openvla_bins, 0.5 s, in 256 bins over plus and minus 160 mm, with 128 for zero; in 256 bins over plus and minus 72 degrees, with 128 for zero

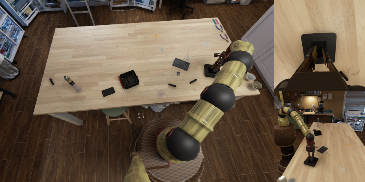R 690 -195 1096, 0 42 91, -16 90 -41, 22. Base. Camera 966, 0 -42 -91

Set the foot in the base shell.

129 131 135 128 129 128 42 128 128 128
